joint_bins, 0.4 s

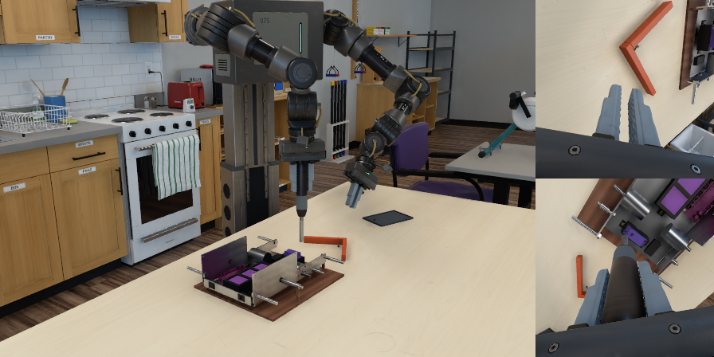R joints 90 20 -121 76 -60 8 -12, 587 -220 242, -1 0 -100, -34 -94 0, 30. L joints 46 33 -94 97 -21 -22 -54, 440 67 107, 24 -57 -78, -3 -81 58, 10. Torso joints 928. Base. Camera 1646 -928 602, -84 48 -26, 50 87 -2

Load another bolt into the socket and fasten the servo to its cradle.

119 125 126 119 134 126 124 0 118 137 146 134 103 116 213 23 128 128 128 128
